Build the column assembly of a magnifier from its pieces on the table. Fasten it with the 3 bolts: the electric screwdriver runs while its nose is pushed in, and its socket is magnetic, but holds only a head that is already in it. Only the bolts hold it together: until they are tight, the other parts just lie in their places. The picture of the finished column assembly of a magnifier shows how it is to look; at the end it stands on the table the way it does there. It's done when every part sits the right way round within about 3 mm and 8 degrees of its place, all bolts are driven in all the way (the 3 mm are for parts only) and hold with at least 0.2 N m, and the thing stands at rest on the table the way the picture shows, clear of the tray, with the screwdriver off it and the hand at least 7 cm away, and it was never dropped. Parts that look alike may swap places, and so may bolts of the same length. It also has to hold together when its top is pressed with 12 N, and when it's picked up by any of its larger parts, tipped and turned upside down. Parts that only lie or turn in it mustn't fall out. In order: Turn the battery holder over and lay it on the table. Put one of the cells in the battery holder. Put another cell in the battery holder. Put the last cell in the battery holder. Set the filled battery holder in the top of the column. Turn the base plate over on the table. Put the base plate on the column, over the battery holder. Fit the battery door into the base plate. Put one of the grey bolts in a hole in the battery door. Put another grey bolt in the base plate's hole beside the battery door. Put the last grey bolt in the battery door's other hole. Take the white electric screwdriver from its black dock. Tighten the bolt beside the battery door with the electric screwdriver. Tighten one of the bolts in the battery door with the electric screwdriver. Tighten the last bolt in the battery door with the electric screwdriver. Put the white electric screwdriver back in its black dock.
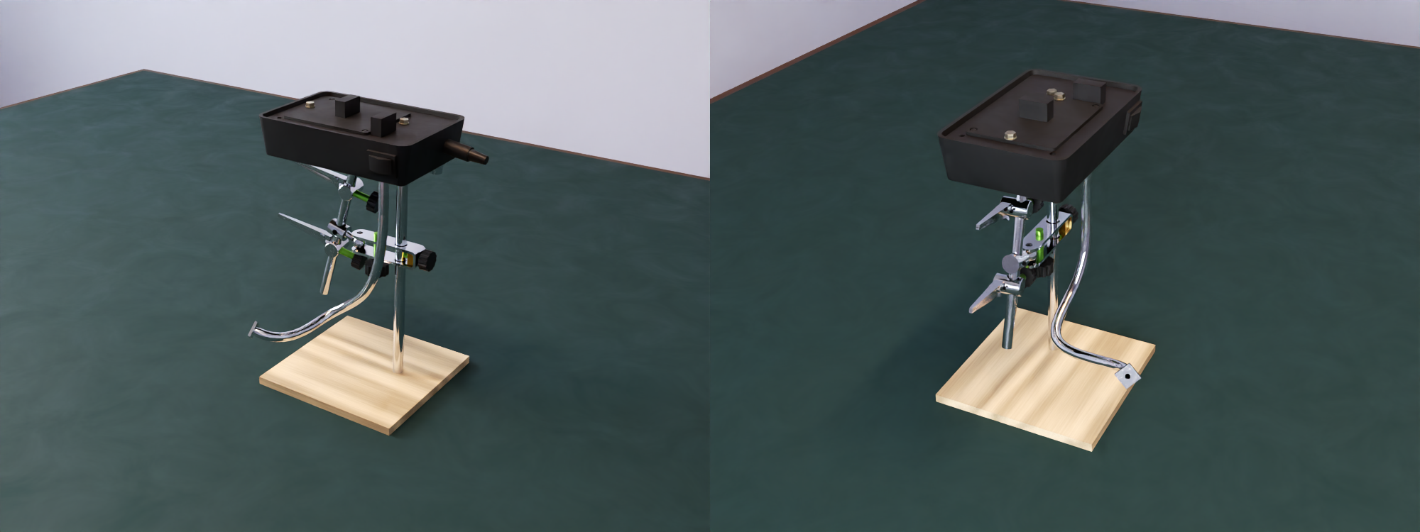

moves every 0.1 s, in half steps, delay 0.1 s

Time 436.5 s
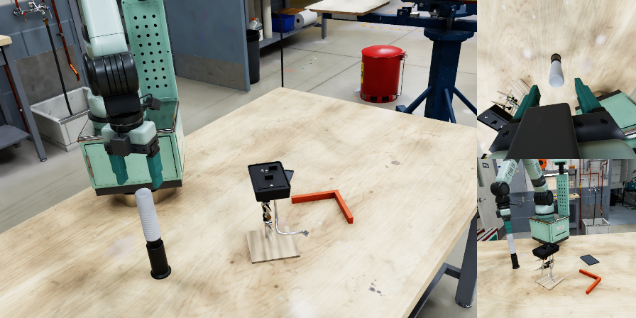C529 R435619444500600500404500528070e417503499

R500500500
hold
hold
hold
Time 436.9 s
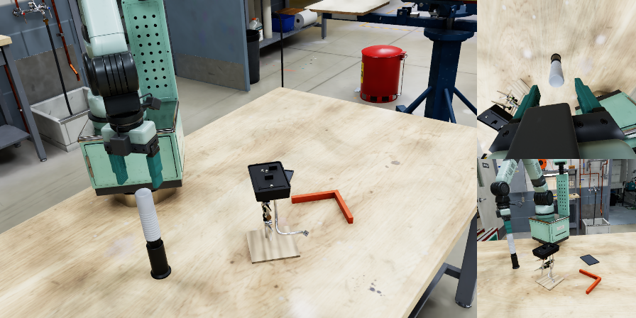C529 R435619444500600500404500528070e417503499

hold
hold
hold
hold
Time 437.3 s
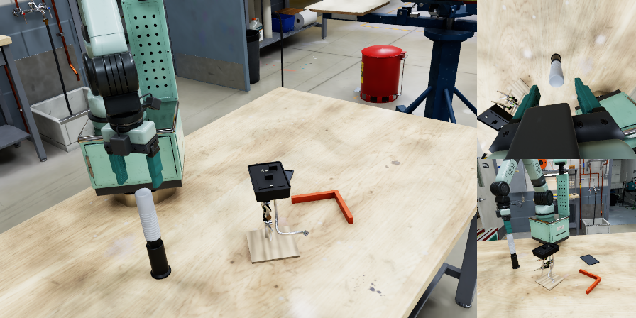C529 R435619444500600500404500528070e417503499

done
